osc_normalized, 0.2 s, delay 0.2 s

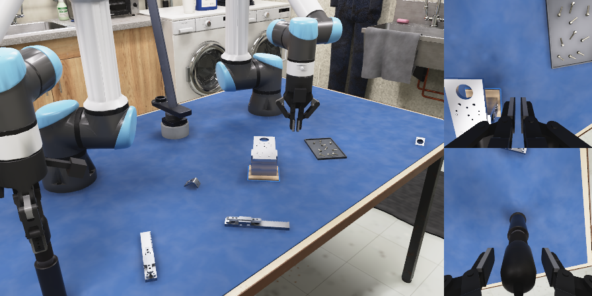R 500 -633 177, 0 0 -100, 96 -26 0, 62. L 435 136 135, 0 -1 -100, 72 69 -1, 7. Camera 1120 -760 592, -68 59 -44, 66 75 -1

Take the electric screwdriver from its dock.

[0.002, -0.002, 0.002, 0.003, 0.000, 0.000, 0.42, 0.060, 0.224, -0.045, -0.006, 0.000, 0.006, 0.80]
